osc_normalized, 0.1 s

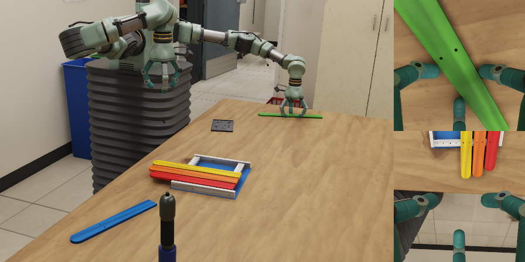R 329 -431 1049, 0 1 -100, -45 -89 -1, 64, tips 0 -39 142, 35 20 142, -35 20 142. L 632 355 769, 0 0 -100, -32 95 0, 58, tips 0 37 139, 32 -18 140, -32 -18 140. Base. Camera 973 -1743 1421, -35 88 -34, 93 38 2

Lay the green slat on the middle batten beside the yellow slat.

[0.000, 0.000, 0.000, 0.000, 0.000, 0.000, 0.10, 0.000, 0.000, 0.000, 0.000, 0.000, 0.000, 0.000, 0.000, 0.000, 0.000, 0.002, -0.015, 0.000, 0.000, 0.000, 0.30, 0.000, 0.000, 0.000, 0.000, 0.000, 0.000, 0.000, 0.000, 0.000, 0.000, 0.000, 0.000]
